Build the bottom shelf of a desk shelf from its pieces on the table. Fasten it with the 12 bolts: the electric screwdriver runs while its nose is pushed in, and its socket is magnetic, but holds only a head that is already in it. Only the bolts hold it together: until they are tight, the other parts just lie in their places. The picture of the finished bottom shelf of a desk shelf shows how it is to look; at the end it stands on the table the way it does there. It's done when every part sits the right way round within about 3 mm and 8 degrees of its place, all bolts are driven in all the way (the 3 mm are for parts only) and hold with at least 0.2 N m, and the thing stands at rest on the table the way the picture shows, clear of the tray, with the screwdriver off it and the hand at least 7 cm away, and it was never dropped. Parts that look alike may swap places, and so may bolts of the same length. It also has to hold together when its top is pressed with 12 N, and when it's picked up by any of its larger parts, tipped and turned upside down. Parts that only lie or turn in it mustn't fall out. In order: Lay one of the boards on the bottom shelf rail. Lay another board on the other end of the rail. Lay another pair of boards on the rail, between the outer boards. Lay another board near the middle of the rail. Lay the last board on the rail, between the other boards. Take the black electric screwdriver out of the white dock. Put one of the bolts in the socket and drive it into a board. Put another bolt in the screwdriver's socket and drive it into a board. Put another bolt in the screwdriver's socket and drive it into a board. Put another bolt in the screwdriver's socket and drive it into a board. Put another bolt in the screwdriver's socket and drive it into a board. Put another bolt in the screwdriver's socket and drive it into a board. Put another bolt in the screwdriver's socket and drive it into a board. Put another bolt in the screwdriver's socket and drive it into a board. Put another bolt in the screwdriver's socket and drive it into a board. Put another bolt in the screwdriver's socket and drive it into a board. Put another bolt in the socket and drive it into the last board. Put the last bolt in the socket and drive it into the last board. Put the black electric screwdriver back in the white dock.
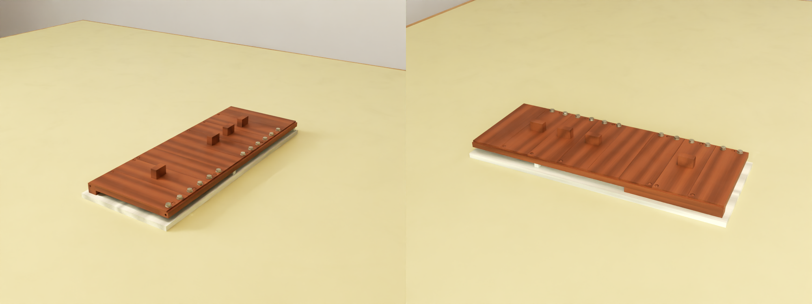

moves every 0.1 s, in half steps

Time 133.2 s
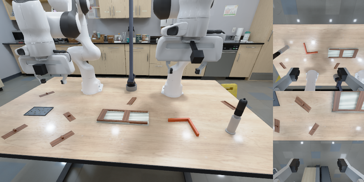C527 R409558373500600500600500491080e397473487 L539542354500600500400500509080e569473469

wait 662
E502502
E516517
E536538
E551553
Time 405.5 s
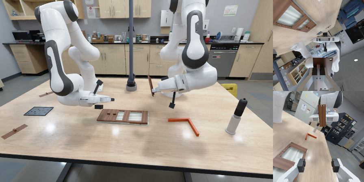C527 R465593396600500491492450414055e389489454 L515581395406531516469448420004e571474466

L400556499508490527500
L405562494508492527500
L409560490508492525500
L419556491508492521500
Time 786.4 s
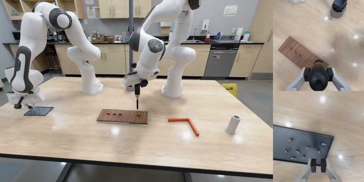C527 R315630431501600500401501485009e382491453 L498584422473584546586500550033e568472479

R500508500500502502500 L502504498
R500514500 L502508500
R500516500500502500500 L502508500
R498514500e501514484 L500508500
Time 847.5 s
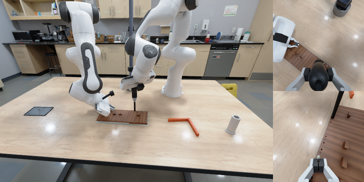C527 R459629425574564520526500403002e418488461 L493590422474585546587499550033e562473475

hold
hold
hold
hold
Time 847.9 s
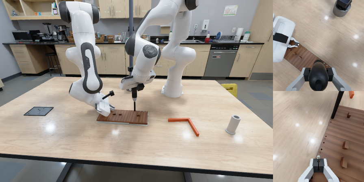C527 R459629425574564520526500403002e418488461 L493590422474585546587499550033e562473475

hold
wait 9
L500502500
L500498500
L500492500
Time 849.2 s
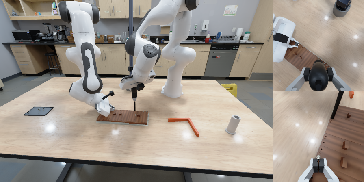C527 R459629425574564520526500403002e418488461 L493589422474585546587500550033e563473475

L500488502
L500482502
L500472500
L502472500
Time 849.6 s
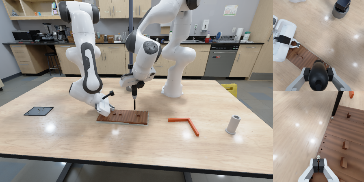C527 R459629425574564520526500403002e418488461 L494585423473585546587500550033e565472477

L500476498
L500486500
L500492500
hold
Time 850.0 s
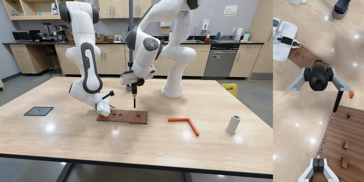C527 R459629425574564520526500403002e418488461 L494583423473585546587500550033e566472479

hold
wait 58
R500500500 L500494500
R500492500 L500488498
R504478498500502496500 L498472498500498500500
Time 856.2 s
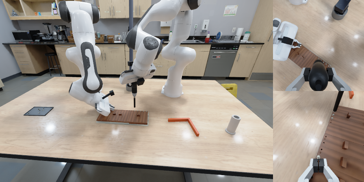C527 R459628425574564520525500403002e418487462 L494581422473585546587500550033e567472479

R511464493499506492500 L496456496500496500500
R523460486502512482500 L483440493500486500500
R536462479503520470500 L465432487500470500500
R546466472504524457500 L450434482500456500500
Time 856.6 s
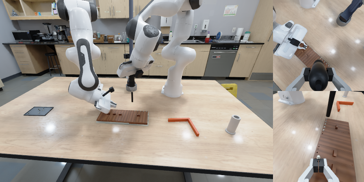C527 R465620421585551512514498401002e415485464 L488569421467585541577500563033e571471483

R549466469506524453500 L442444479500450502500e515498513
R546468472506520457500 L444456479500454502500
R542470476505516465500 L454470482500462502500
R533478485502510478500 L469486489498474500500
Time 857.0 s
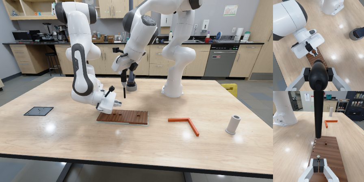C527 R474613416597526501501500400002e414489458 L478561417455585529554500584033e572471485

R524484494501504490500 L483502493498486500500
R514490499 L494508497
R506496499500500498500
L500500500
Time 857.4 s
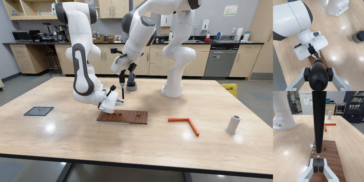C527 R477612416597523500500500400002e415489458 L476562416454585527551500586033e571471485

hold
hold
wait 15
L500504500
L500510500
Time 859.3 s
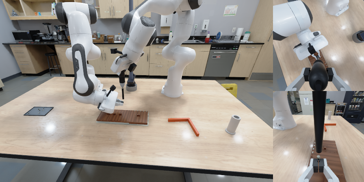C527 R477612415597523500500500400002e415489458 L476563416454585527551500586033e571471485

L500514500
L500514500
L500512500
R500498500 L498510500
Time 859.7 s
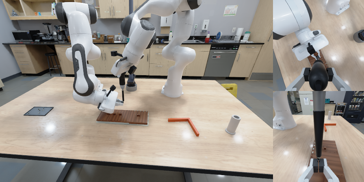C527 R477612415597523500500500400002e415489458 L476566416454585527551500586033e570471484

L498506498
L498504498
L500502500
hold
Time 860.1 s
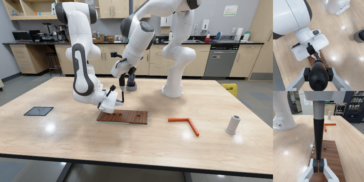C527 R477612415597523500500500400002e415489458 L476567416454585527551500586033e569471483

L500498500500498500500
L498500500500494500500
L500500498500494502500
hold
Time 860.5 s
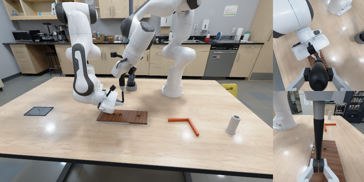C527 R476612415597523500500500400002e415489458 L476567416453585526548500588033e569471483

L502498498500502500500
L504500498498506500500
L504500500498508500500
L502500502500508500500
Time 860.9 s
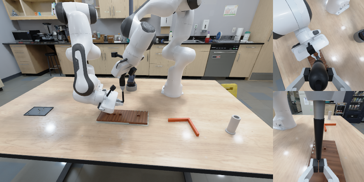C527 R477612415597523500500500400002e415489458 L476567416454584528552500586033e569471483

L498498504498506498500
L498498502500504500500
L496498500500498500500
L498500498500494500500
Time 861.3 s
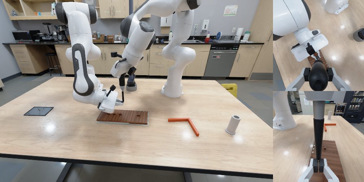C527 R477612416597523500500500400002e415489458 L476567416455585528552500585033e569471483

L498500498500494500500
L502500500
L502500500
L500502500
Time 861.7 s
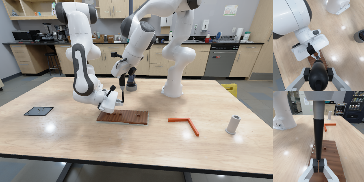C527 R477612416597523500500500400002e415489458 L476567416454585527551500586033e569471483

hold
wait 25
R500500500500500500514
R500500500500500500508
hold
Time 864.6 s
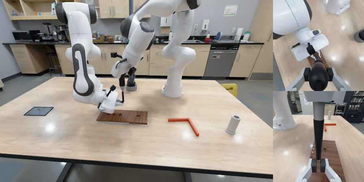C527 R477612415597523500500500400014e415489458 L476567416454585527551500586033e569471483

hold
hold
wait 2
R494500501
R486502501
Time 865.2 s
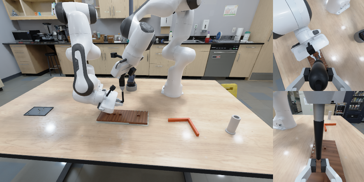C527 R476612416597523500500500400009e415489458 L476567416454585527551500586033e569471483

R474502500
R468502501
R470500499
R476500500
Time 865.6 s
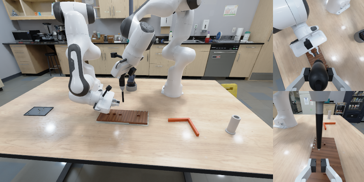C527 R470612416597523500500500400009e412488458 L476567416454585527551500586033e569471483

R468500499502500502500 L504500502500504500500
R456502502507500505500 L509504505500510500500
R440504499513502513500 L517510507500518500500
R428508500522502520500 L523518510500526500500
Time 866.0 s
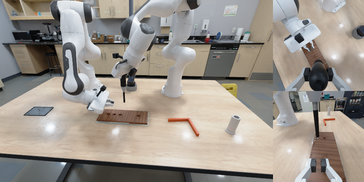C527 R459613416596530501498507400009e409487459 L478569417457585531559500581033e569471483

R412512500529502528500 L529524515500534500500
R400514501533504533500 L536530519502540500500
R395514497535508537500 L538532519502540500500
R397514493536508539500 L534530517502536500500
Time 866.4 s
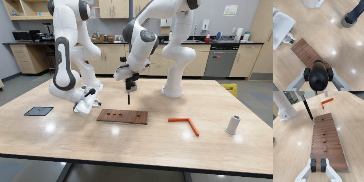C527 R438615416586550507490530405009e403483463 L485576421467584542579501561033e567472480

R396514487533510537500 L525526512500528500500
R394514481529512538500e491496507 L517526509500518498500
R392514480527514538500 L510528505500510498500
R394512481527516538500 L504526504500506500500
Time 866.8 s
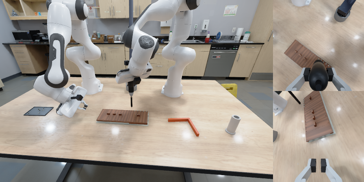C527 R416618412571569513471546416009e400482465 L489582423473585546586500550033e565472478

R394512485525518538500 L502522502
R395512489523520536500 L500516502
R391512496519522536500
R390510500517522537500 L500502500
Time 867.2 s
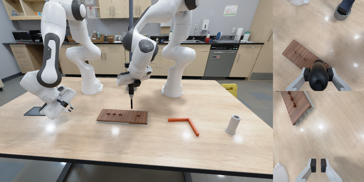C527 R393620411554583515447548430009e398482465 L489585423473585546587500550033e563473476

R392508508515524535500
R395508515513526533500
R397508521511526531500
R400508523507526532500e498502498
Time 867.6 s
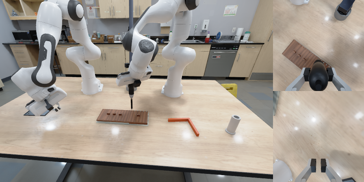C527 R371622414537592515425539447009e395481465 L489585423473585546587500550033e563473476

R400510525505526530500
R398510527502528528500
R398510531500530528500 L500498500
R401510537500530526500
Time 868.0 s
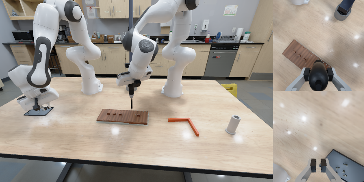C527 R350624420521597510409523465009e394482463 L489585423473585546587500550033e563473476

R404510547498530526500
R406510555496530524500
R417510556494528523500
R424512553494526519500
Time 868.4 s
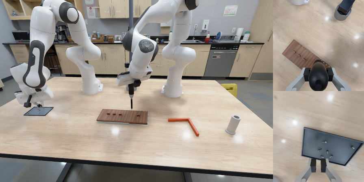C527 R332626431507600504401507485009e390484461 L489585423473585546587500550033e563473476

R442514543493522515500
R457514532495516512500
R478516518499508508500
R493518507
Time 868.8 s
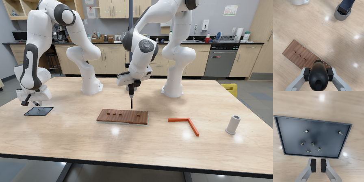C527 R324629437500600501400500495009e386486458 L489585423473585546587500550033e563473476

R500512500
R500504500500500500500
hold
hold
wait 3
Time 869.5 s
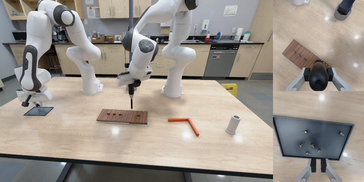C527 R324630437500600501400500495009e385487457 L489585423473585546587500550033e563473476

hold
hold
hold
hold
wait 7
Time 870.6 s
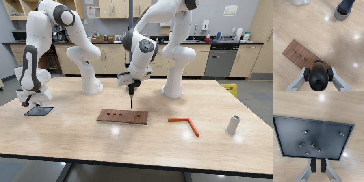C527 R324630437500600501400500495009e386487457 L489585423473585546587500550033e563473476

hold
hold
hold
hold
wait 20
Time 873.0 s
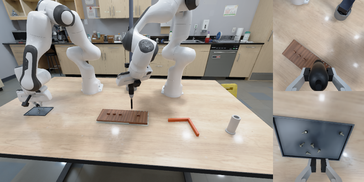C527 R324630437500600501400500495009e386487457 L489585423473585546587500550033e563473476

hold
hold
hold
hold
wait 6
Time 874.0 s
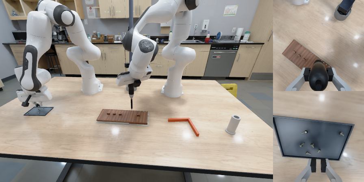C527 R324630437500600501400500495009e386487457 L489585423473585546587500550033e563473476

hold
hold
hold
hold
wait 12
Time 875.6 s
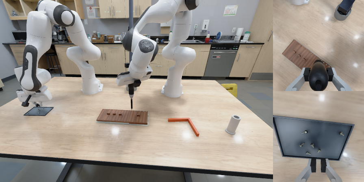C527 R324630437500600501400500495009e386487457 L489585423473585546587500550033e563473476

hold
hold
hold
hold
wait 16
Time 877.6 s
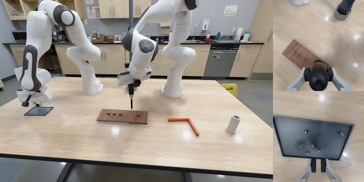C527 R324630437500600501400500495009e386487457 L489585423473585546587500550033e563473476

R500504500 L500502500
R500510500500502500500 L502506498
R500516500 L502508498
R500516500498502500500 L500508498
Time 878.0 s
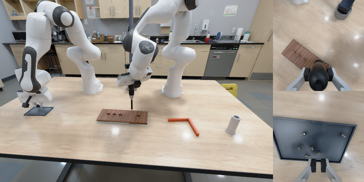C527 R324632437500600500400500496009e385489455 L489586423473584546587500550033e563473476

R502514500 L500506500
R500510500 L500504500
R498508500 L500504500
R498504500 L498504500
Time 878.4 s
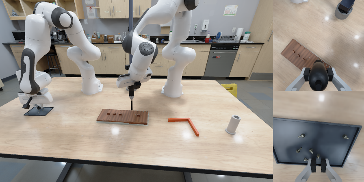C527 R324635437500600500400500496009e383491453 L489588423473585546587500550033e562473475

R500502500 L498502500
L500500498
R500502500
hold
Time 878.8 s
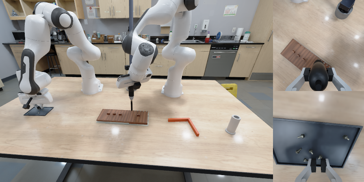C527 R324635437500600500400500496009e383491453 L489588423473585546587500550033e562473475

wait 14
R500502500
hold
hold
hold
hold
hold
hold
hold
hold
hold
hold
hold
R500500500500500500491
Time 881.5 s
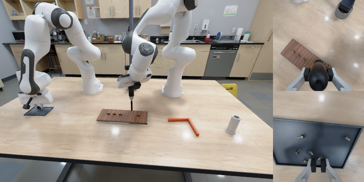C527 R324635437500600500400500496009e383491453 L489588423473585546587500550033e562473475

hold
hold
hold
hold
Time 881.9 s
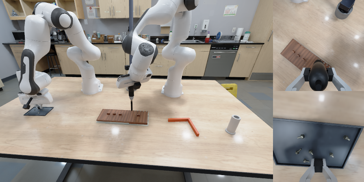C527 R324635437500600500400500496000e383491453 L489588423473585546587500550033e562473475

hold
hold
hold
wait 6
R500498500
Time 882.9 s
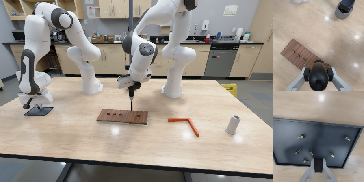C527 R324635437500600500400500496000e383491453 L489588423473585546587500550033e562473475

hold
R500500500500500500514
R502500500500500500510
hold
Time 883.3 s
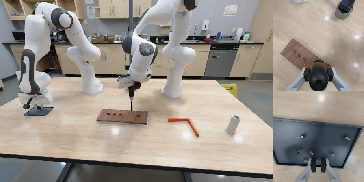C527 R324635437500600500400500496014e383491453 L489588423473585546587500550033e562473475

R500500500
hold
hold
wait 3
R500496500
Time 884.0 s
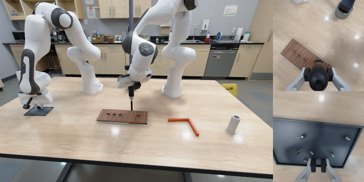C527 R324635437500600500400500496010e383491453 L489588423473585546587500550033e562473475

R502490502
R500484500
R500482500
R500482498
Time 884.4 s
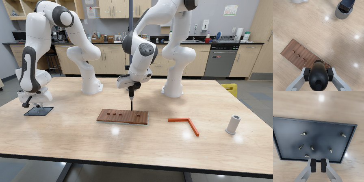C527 R324632437500600500400500496010e384489455 L489588423473585546587500550033e562473475

R502484500
R500490500
hold
hold
hold
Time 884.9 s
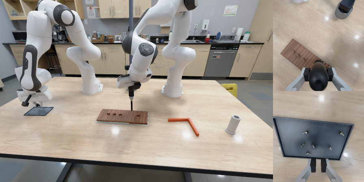C527 R324630437500600500400500496010e385487457 L489588423473585546587500550033e562473475

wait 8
R500500500500496500503
R500498498500486500500
R502498498500478500496
R502500498500474500500
